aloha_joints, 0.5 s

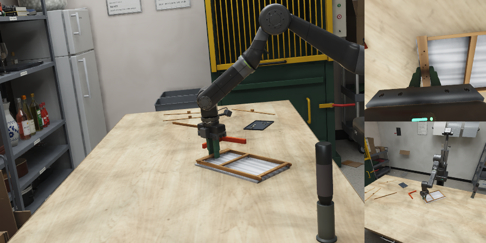R joints 3 68 59 0 53 132, 689 -100 780, -1 1 -100, -70 71 1, 21. Torso joints 479. Base. Camera 601 1511 1312, 12 -96 -24, -99 -9 -11
[0.057, 1.191, 1.038, 0.001, 0.923, 2.304, 0.19, 0.479, 0.000, 0.000, 0.000]

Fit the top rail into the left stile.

[0.057, 1.197, 1.037, 0.003, 0.920, 2.302, 0.17, 0.478, 0.000, 0.000, 0.000]
